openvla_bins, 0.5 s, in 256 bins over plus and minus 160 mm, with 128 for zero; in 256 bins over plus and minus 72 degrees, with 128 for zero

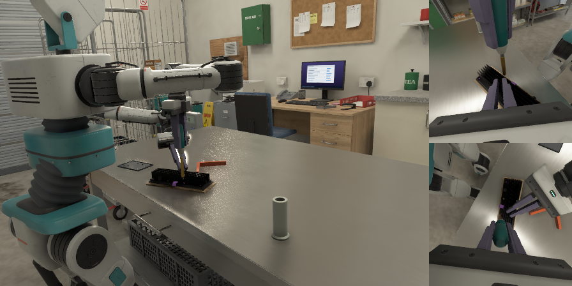R -124 3 1213, 6 97 24, 44 -24 86, 30. L -124 95 1287, 34 78 -53, -92 15 -37, 12. Base. Camera 472, -6 -97 -25

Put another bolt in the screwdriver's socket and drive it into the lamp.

130 139 131 129 128 127 0 128 132 129 128 128 128 24 128 128 128
